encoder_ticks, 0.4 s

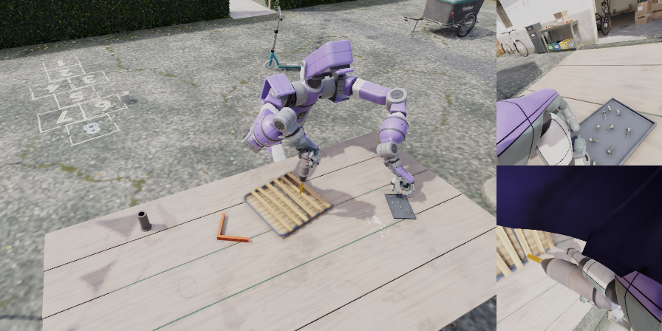R joints 102 49 -20 86 79 -101 -101, 613 -336 287, 75 -15 -65, -17 90 -40, 0, tips 70 93 79, 21 44 90, 5 40 77, -13 44 51. L joints 129 26 -116 81 54 -63 123, 692 133 30, 22 -21 -95, -71 -70 0, 5, tips 18 -33 107, 18 -61 108, 7 -44 74, -10 -40 66. Torso joints 303. Base. Camera 1320 -912 1063, -70 31 -64, 42 91 -1
3214,2600,1824,3022,2947,898,899,0,70,93,79,21,44,90,5,40,77,-13,44,51,3517,2343,725,2969,2659,1330,3443,5,18,-33,107,18,-61,108,7,-44,74,-10,-40,66,303,0,0,2048

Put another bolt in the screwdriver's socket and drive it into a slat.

3218,2599,1823,3019,2948,894,901,0,65,95,81,21,42,84,5,41,70,-13,46,48,3505,2329,727,2945,2658,1337,3440,5,18,-33,107,18,-61,108,7,-44,74,-10,-41,65,303,0,0,2048
